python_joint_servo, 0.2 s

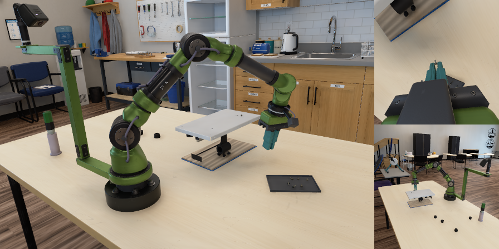R joints 42 38 5 82 -15 79 -130, 389 -262 855, 1 22 -98, 92 -39 -8, 6. Camera -481 -666 1258, 71 63 -32, 65 -76 -6
arm.servo_j([0.730, 0.670, 0.088, 1.436, -0.267, 1.379, -2.269])
arm.gripper.move(0.006)

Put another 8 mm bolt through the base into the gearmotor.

arm.servo_j([0.700, 0.690, 0.057, 1.380, -0.245, 1.503, -2.110])
